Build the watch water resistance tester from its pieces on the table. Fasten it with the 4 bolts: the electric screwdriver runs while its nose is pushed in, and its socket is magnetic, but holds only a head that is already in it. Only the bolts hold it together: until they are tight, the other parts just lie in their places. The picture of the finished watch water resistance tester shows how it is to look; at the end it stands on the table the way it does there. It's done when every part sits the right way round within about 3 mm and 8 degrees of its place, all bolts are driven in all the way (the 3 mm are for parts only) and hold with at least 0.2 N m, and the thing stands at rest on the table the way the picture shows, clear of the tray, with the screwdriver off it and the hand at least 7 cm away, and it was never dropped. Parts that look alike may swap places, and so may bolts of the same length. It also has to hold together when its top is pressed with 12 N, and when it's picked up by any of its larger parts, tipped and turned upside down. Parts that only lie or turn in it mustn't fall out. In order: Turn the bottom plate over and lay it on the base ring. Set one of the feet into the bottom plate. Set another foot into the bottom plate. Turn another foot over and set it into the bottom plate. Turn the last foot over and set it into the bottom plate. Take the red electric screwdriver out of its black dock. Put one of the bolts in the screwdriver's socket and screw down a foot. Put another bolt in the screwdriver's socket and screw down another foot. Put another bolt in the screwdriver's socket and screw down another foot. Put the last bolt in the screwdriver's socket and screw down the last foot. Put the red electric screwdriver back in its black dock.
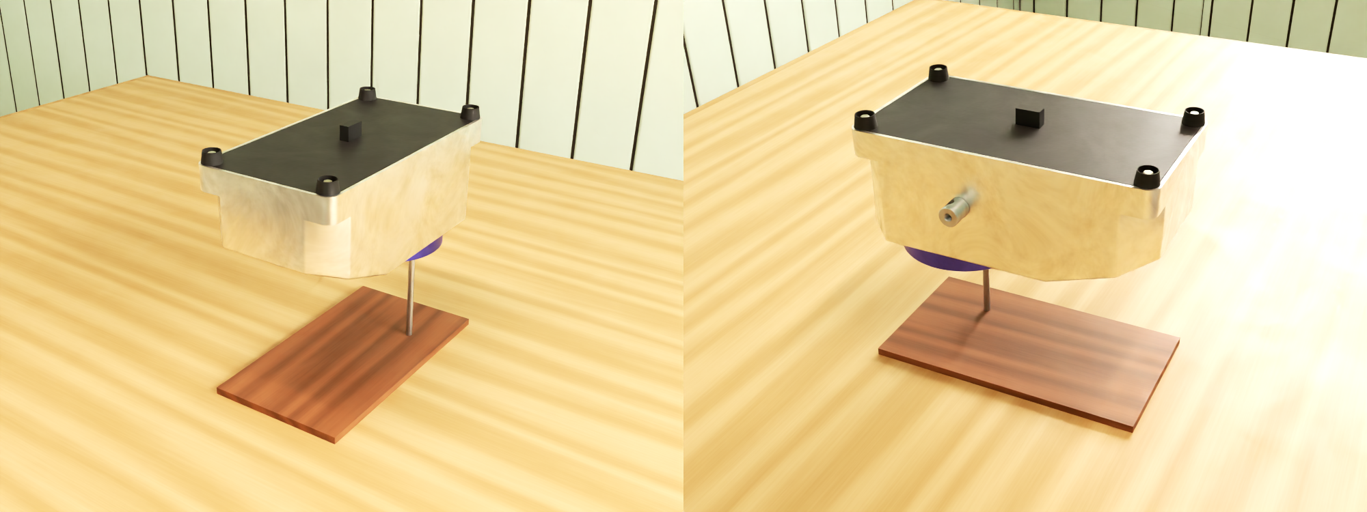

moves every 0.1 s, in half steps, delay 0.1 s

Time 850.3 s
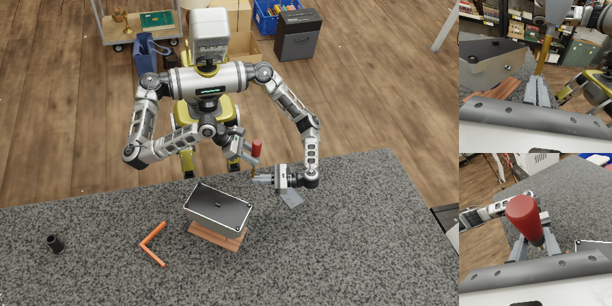C552 R532745438578561489486500401032e426747441 L530779438402516507507500600002e592775506

R500484500
R500480500
R500482500
hold
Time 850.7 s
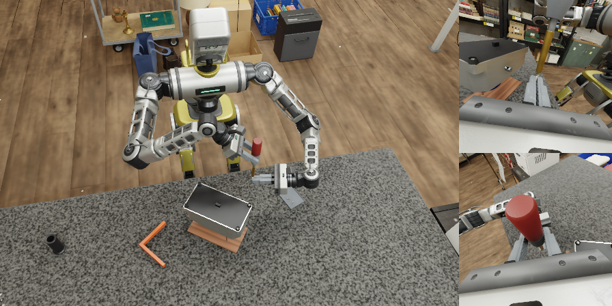C552 R532742438578561489486500401032e427745440 L530779438401516507507500600002e592775506

hold
hold
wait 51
R500500500
R498506501
